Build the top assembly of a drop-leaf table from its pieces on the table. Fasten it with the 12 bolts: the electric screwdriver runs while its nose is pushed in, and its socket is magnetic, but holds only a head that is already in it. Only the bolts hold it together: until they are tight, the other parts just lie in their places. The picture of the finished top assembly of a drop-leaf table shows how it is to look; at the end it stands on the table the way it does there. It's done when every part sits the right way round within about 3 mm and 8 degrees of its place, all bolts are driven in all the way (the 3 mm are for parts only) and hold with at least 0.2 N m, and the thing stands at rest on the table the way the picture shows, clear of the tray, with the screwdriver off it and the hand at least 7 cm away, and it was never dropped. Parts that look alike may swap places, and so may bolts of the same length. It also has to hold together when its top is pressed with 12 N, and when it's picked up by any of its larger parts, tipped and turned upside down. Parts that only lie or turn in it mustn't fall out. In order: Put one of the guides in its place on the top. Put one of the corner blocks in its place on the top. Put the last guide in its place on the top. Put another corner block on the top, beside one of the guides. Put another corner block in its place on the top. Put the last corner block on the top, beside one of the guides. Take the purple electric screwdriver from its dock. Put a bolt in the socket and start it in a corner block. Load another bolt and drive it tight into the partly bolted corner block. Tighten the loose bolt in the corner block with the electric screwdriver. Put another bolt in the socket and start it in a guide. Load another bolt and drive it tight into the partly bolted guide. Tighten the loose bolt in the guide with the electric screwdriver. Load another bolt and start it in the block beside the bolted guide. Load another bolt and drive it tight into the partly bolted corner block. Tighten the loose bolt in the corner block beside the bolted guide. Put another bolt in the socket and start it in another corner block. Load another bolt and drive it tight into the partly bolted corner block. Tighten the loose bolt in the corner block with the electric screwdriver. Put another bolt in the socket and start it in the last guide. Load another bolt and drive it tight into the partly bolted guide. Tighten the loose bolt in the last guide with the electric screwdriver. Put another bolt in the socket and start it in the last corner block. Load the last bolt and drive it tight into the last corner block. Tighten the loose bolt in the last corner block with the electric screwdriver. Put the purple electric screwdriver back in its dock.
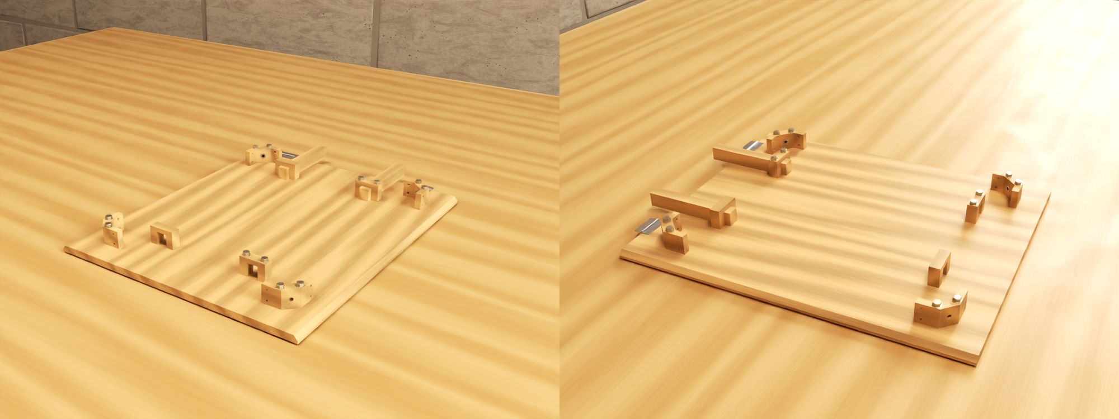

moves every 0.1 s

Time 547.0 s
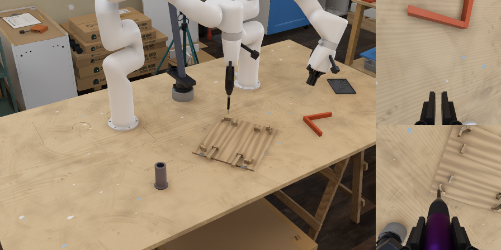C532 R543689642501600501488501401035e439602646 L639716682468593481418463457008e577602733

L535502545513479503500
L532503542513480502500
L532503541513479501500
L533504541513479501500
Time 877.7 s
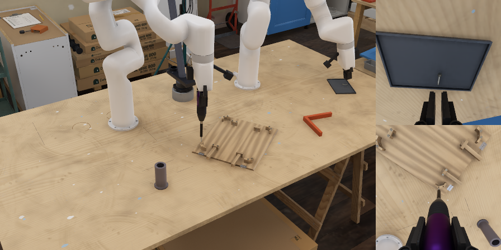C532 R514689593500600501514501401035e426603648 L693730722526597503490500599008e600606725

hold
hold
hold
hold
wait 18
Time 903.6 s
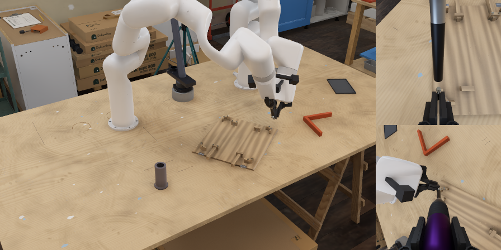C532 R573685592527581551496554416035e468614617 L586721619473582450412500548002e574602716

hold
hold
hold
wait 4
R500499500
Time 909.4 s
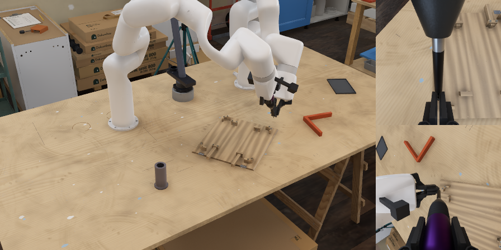C532 R573685592528582551459558429035e468614618 L585717616473582450412500548002e572602717

R500500500508522513500e503500505
R500500500507521513500
R500499500507521514500
R500499500507521514500
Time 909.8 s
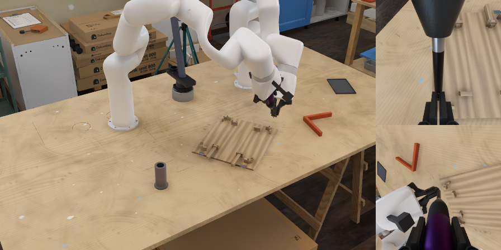C532 R573685592528582550430553453035e469614620 L585717616473582450412500548002e572602717

R499499500507521513500
R499499500507520512500
R499499500506518511500
R500500500505513509500
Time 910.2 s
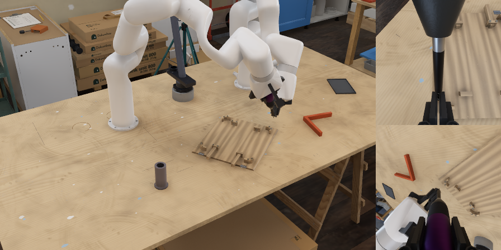C532 R573685592529582550412543481035e469613621 L585717616473582450412500548002e572602717

R500500500502503503500 L500500500
R499500499499494497500
R499499500498494496500
hold
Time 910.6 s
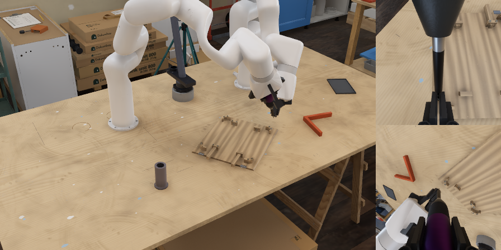C532 R573685592529582550412543481035e469613621 L585717616473582450412500548002e572602717

R500499500500499500500
hold
hold
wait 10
L500501500500500500506
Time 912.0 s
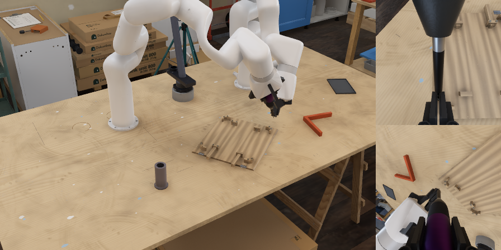C532 R573685592529582550412543480035e469613621 L585717616473582450412500548002e572602717

hold
hold
L500500500
R500497499 L500499501
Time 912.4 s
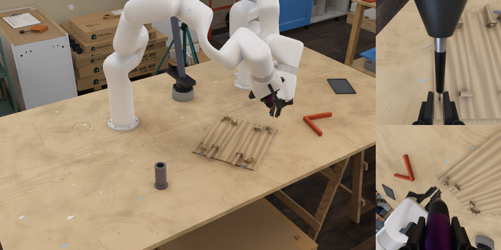C532 R573685592528582550412543480035e469614620 L585718616473582450412500548012e572602717

R498493497 L502494503
R495489494499500500500 L505489506
R485486491497500501500 L512483512502500499500e476500517
R473487492494500503500 L519480519505500498500
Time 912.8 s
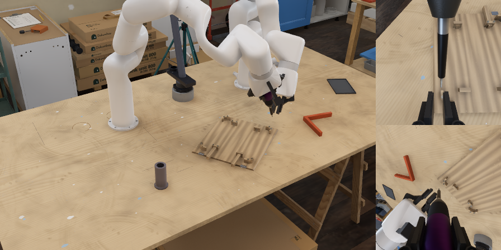C532 R570682590527583549412542479035e467612621 L587714619473583451412500548012e567602721

R460490494490500505500 L528479526508500496500
R452494497487500507500 L533482531510500495540
R446499498486500508500 L537484533511500494540
R446500498486500508500 L537489533512500494540
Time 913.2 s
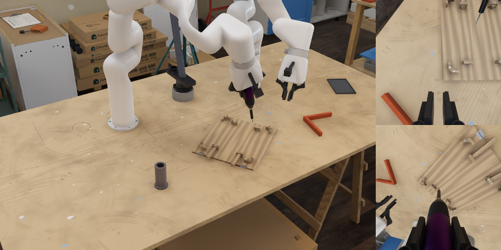C532 R551679588520592534408530473035e453605629 L600706630479590461412500547012e556604728

R446502498485500508500 L539492535513500494540e490503497
R448503497485500508500 L539493535512501494540
R448507499486500508500 L541494535512500494533
R450510500487500508500 L541494535513500494500
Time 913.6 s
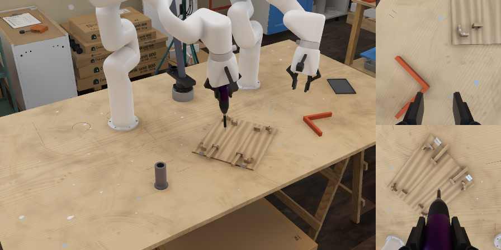C532 R530681588509599514406513469035e435602637 L617703644488596477412500547045e554604727

R457514500488500507500 L540493534513500494500
R467515499491499505500 L538492533512500494500e503499490
R480515500495499503500 L535492531511500494500
R491512500498500502500 L529492525510501495500
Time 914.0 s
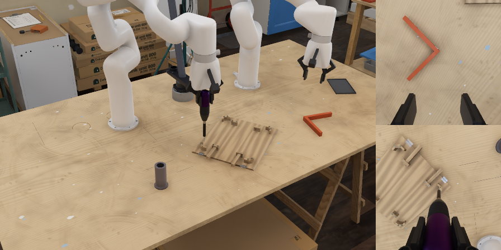C532 R515687588502600501405503468035e425602642 L632700658496600493412500547060e555604724

R497507501 L521494519507500496500
L513496511504500497500
L506499505
hold
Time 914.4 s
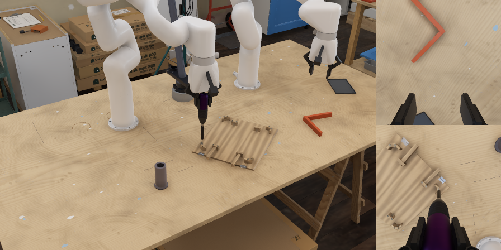C532 R515689588501600500405501468035e425602642 L639698664500600500412500547060e556604723

hold
hold
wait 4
R500499500499500500500
hold
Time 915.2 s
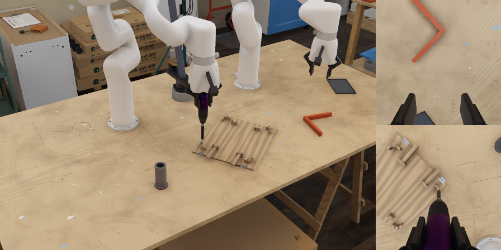C532 R515689588501600500405501468035e425602642 L639698663500600500412500547060e556604723

hold
hold
hold
hold
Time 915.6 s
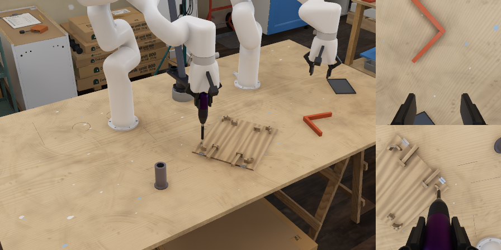C532 R515689588501600500405501468035e425602642 L639698663500600500412500547060e556604723

hold
hold
hold
hold
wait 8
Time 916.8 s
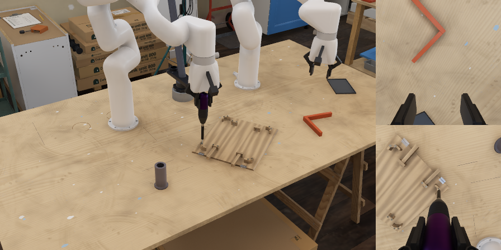C532 R515689588501600500405501468035e425602642 L639698663500600500412500547060e556604723

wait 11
R501499500
R502501501
R502502501
R500503501
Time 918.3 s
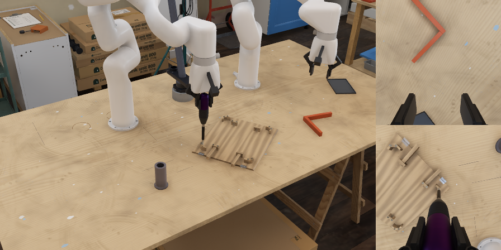C532 R515690588501600499405501468035e426602642 L639698663500600500412500547060e556604723

R499502501
R499501501
R500500501
R500501501
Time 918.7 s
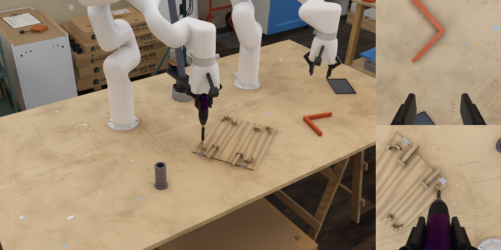C532 R515691589501600499405501468035e426602642 L639698663500600500412500547060e556604723

hold
R500501500
R501501500
hold
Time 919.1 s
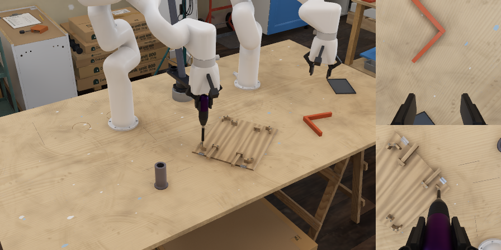C532 R515692589501600500405501468035e426602642 L639698663500600500412500547060e556604723

R500501500
hold
R500501500
R501501500
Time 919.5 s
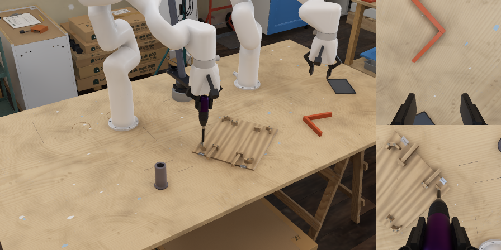C532 R515693589501600499405501468035e426602642 L639698663500600500412500547060e556604723

hold
hold
R500499500
hold
hold
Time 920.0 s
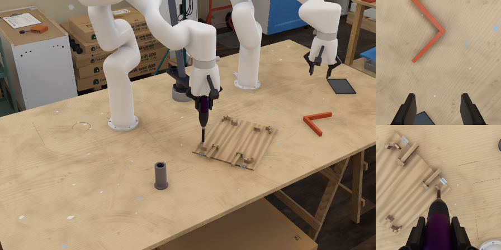C532 R515693589501600500405501468035e426602641 L639698663500600500412500547060e556604723

hold
hold
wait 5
R500500500
R499502500
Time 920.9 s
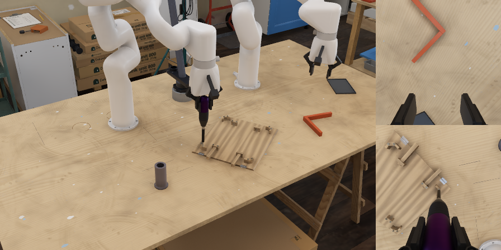C532 R515693589501600499405501468035e426602641 L639698663500600500412500547060e556604723

R499505500
R499506500
R500504500
R500503500
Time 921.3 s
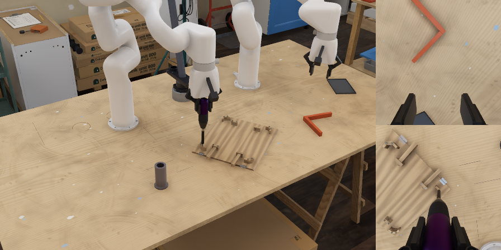C532 R515695589501600499405501468035e427602641 L639698663500600500412500547060e556604723

hold
R499501500
R500500500
R500501499
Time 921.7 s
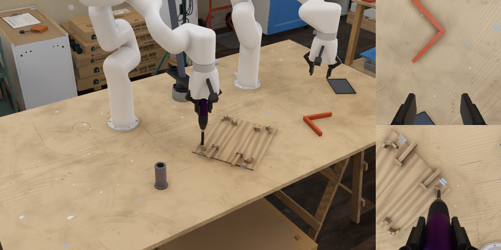C532 R515696589501600500405501468035e427602641 L639698663500600500412500547060e556604723

R500502500
R499503500
R499504501
R499506501
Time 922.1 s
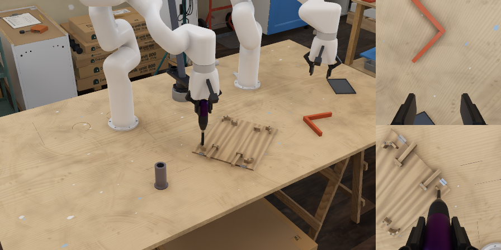C532 R515697589501600499405501468035e427602641 L639698663500600500412500547060e556604723

R499506501
R499506501
hold
hold
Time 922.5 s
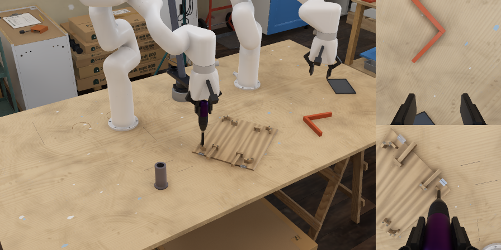C532 R515697589501600499405501468035e427602641 L639698663500600500412500547060e556604723

R499505501
R500505501
hold
hold
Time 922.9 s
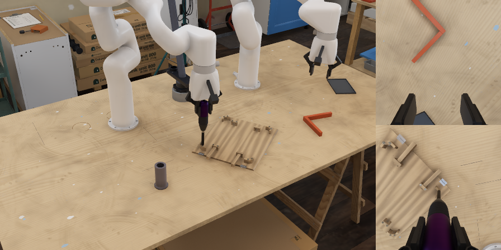C532 R515697589501600499405500468035e428602641 L639698663500600500412500547060e556604723

R499505502
R498505502
hold
R498504501
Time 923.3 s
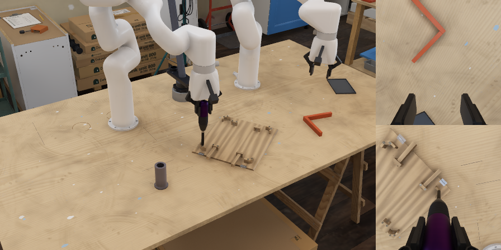C532 R515698589501600499405501468035e427602641 L639698663500600500412500547060e556604723

R498504500
hold
R499504500
R499504500
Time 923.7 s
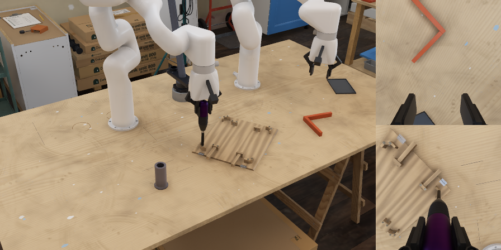C532 R515697589501600499405501468035e427602641 L639698663500600500412500547060e556604723

R500504500
hold
hold
R499504501
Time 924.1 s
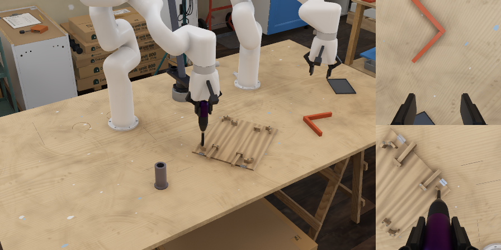C532 R515698588501600500405501468035e428602641 L639698663500600500412500547060e556604723

R498504501
hold
hold
hold
